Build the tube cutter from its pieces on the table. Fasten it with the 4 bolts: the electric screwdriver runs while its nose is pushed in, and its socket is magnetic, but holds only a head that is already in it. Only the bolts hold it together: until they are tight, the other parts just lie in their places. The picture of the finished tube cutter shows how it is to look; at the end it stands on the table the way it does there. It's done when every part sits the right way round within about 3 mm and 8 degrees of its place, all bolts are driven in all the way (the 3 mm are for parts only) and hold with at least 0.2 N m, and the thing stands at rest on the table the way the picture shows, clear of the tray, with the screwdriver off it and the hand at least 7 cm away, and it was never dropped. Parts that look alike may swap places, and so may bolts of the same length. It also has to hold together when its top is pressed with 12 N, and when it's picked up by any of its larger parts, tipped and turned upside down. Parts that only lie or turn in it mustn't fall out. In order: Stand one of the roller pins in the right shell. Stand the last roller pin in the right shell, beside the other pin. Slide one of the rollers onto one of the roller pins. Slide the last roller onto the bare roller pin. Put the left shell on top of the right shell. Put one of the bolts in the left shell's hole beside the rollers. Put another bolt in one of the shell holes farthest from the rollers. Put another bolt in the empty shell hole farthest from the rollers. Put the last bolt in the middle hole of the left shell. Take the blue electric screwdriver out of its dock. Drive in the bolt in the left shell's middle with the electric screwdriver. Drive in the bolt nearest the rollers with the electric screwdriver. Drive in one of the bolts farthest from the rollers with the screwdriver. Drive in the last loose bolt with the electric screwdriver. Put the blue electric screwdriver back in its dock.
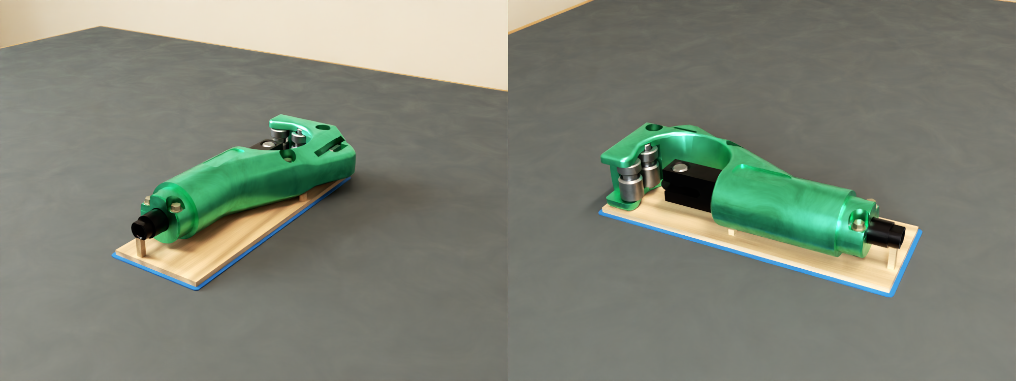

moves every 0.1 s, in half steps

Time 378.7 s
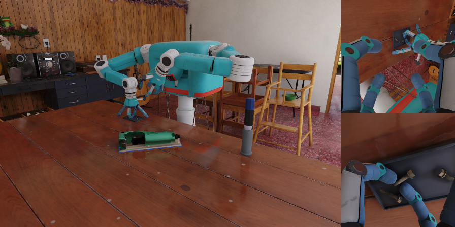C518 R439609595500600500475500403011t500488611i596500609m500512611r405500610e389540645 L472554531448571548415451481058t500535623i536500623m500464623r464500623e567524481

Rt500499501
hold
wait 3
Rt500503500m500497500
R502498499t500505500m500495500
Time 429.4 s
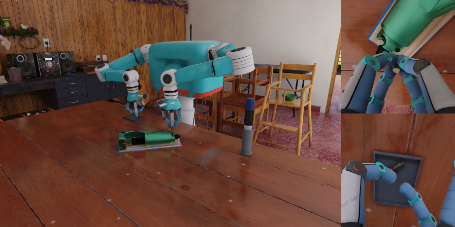C518 R448598583509600502402509484012t500487611i596500609m500513611r405500610e393544633 L500588500500600500400500494001t500506624i509500623m500491623r492500623e567517481

Li496498499m498507497
Li496498498m498507496
Li496498498m498507496
Li496498498m498507496
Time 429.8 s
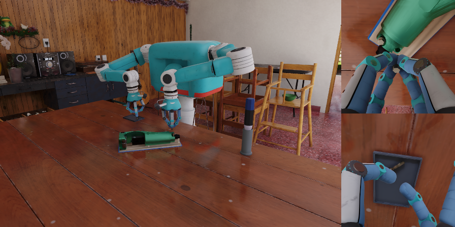C518 R448598583509600502402509484012t500487611i596500609m500513611r405500610e393544633 L500588500500600500400500494001t500506624i508500624m500491623r492500623e567517481

Li497498498m498507497
Li497498498m498507497
L500498500i497498498m498507497
L500504500i496498498m498507496
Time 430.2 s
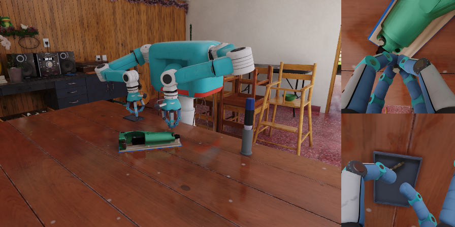C518 R448598583509600502402509484012t500487611i596500609m500513611r405500610e393544633 L500589500500600500400500494001t500506624i508500623m500491624r492500623e567517481

L498508501i496498498m498507496
L500510500i496498498m498507496
L502510501i496498499m498507497
L501508502i496498499m498507497
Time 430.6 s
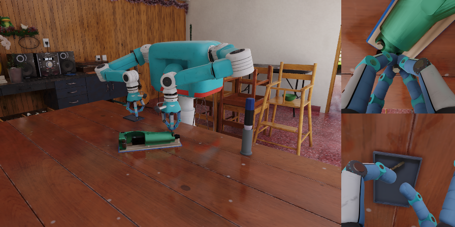C518 R448598583509600502402509484012t500487611i596500609m500513611r405500610e393544633 L500592500500600500400500494001t500506624i508500624m500491623r492500623e567519481

L501506502i496498498m498507497
L501504502i496498498m498507496
L501502502i496498498m498507496
Li497498498m498507496
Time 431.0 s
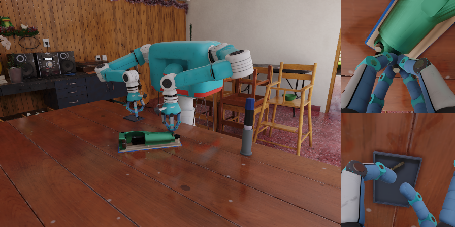C518 R448598583509600502402509484012t500487611i596500609m500513611r405500610e393544633 L500593500500600500400500494001t500506624i508500623m500491623r492500623e566520481

Li497498498m498507497
Li497498498m498507497
Li496498499m498507497
Li497498499m498507497
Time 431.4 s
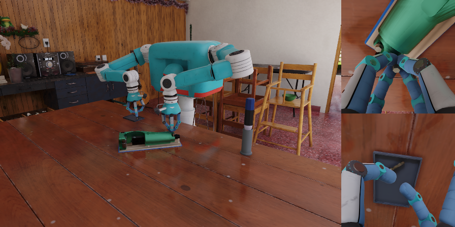C518 R448598583509600502402509484012t500487611i596500609m500513611r405500610e393544633 L500593500500600500400500494001t500506624i508500624m500491624r492500623e566520481

Lt500497499i498499500m499503499r503500499
Lt500501500i500500499m500500499r499500500
Lt500502500i502500500m500498500r498500500
Lt500503499i503500499m500497499r497500499
Lt500504500i504500500m500496500r496500500
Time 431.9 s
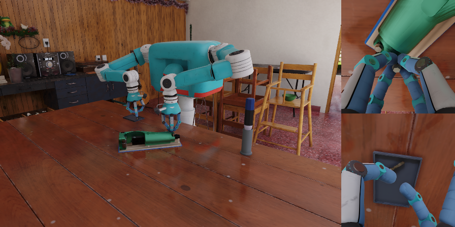C518 R448598583509600502402509484012t500487611i596500609m500513611r405500610e393544633 L500593500500600500400500494005t500508624i510500623m500489623r490500623e566520481

Lt500505500i504500500r497500500
Lt500503499i501500500m500499500r499500500
Li499500500m500502500r501500500
L502496499t500504499i501500500m500500499r499500500
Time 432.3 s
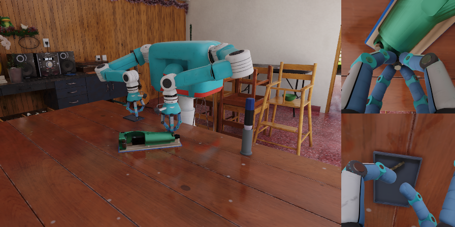C518 R448598583509600502402509484012t500487611i596500609m500513611r405500610e393544633 L500593500500600500400500494011t500511623i512500623m500487623r488500623e566520481

L502494499m500499500
L502490501t500504500i502500500
L502488501
Lt500500501
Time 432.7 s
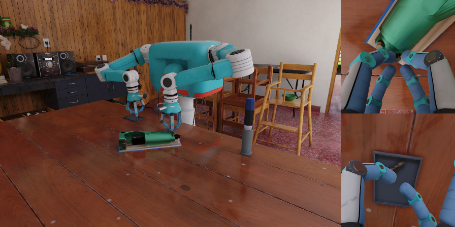C518 R448598583509600502402509484012t500487611i596500609m500513611r405500610e393544633 L500592500500600500400500494016t500516623i514500623m500486623r487500623e567519481

Lt500498501
Lt500498500
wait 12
L500492500t500508500i507500500m500492500r492500500
L501486502i508500500
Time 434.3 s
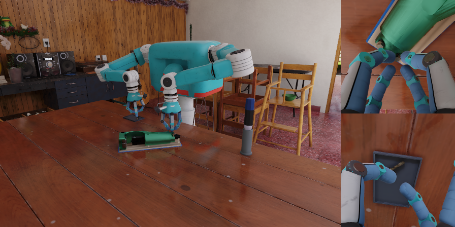C518 R448598583509600502402509484012t500487611i596500609m500513611r405500610e393544633 L500592500500600500400500494017t500515623i515500623m500485623r485500623e567519481

L501482502
L502482501
L502482499
L500482500
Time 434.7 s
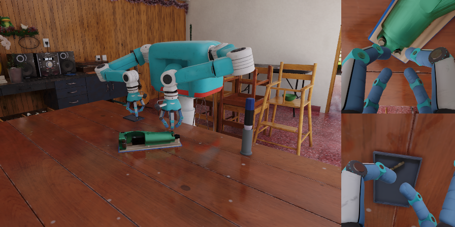C518 R448598583509600502402509484012t500487611i596500609m500513611r405500610e393544633 L500588500500600500400500494029t500521623i522500623m500479623r479500623e568517481

L501484502
hold
hold
hold
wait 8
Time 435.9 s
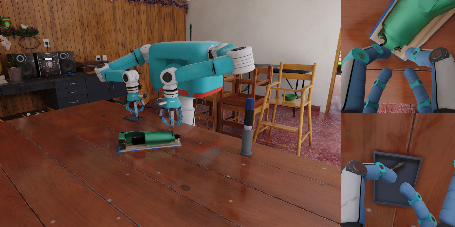C518 R448598583509600502402509484012t500487611i596500609m500513611r405500610e393544633 L500587500500600500400500494030t500522623i522500623m500478623r479500623e568516481

hold
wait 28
R501506502 L501484502
R501516502 L499468502502500499500t500502500i501500500m500498500r498500500
R502524501 L491460513506500505500
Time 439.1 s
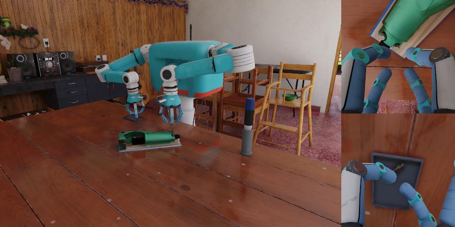C518 R448600583509600502402509484012t500487611i596500609m500513611r405500610e393545634 L500583501500600501400500494031t500522623i522500623m500478623r478500623e568515481

R502526501 L482460524510500514500t500502500i502500500m500498500r497500500
R501524502498500501500 L475458535516500520500t500503500i503500500m500497500r497500500
R501520502 L466456541521500523500
R501512504 L464456546524500524500t500504500i504500500m500496500r496500500
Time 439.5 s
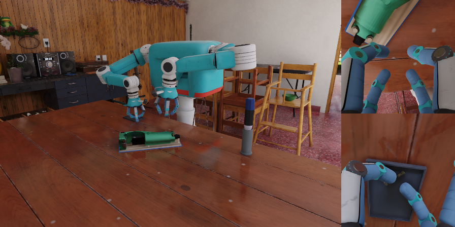C518 R448606583509600502402509484012t500487611i596500609m500513611r405500610e394548635 L493574509485598514401486493037t500526623i525500623m500475623r475500623e570513481

L464456548524500526500t500502500m500498500r497500500
L464456546524500526500t500504500i505500500m500495500r495500500
L459456545524500526500t500502500i503500500m500497500r498500500
R500496500 L457456546524500526500t500505500i505500500m500495500r495500500
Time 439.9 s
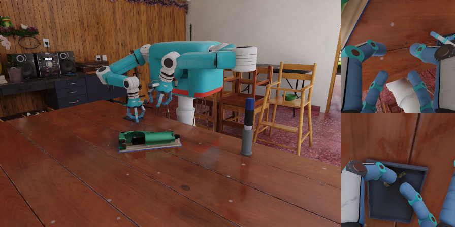C518 R448606583509600502402509484012t500487611i596500609m500513611r405500610e394549635 L483565519466589532406468489045t500529623i529500623m500471623r471500623e571515481

L459454545524502526500t500502500i502500500m500498500r498500500e496508499
Re499494498 L461454545522502525500t500505500i505500500m500495500r495500500
L462458542519500523500t500502500i502500500m500498500r498500500
L470466534516500520500t500503500i504500500m500496500r496500500
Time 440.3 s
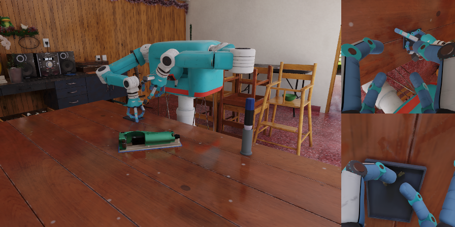C518 R448606583509600502402509484012t500487611i596500609m500513611r405500610e394548635 L474556529452575545413454483053t500534623i533500623m500467624r467500624e569517481

L482480524512500513500t500502500
L491486513506500507500
hold
hold
hold
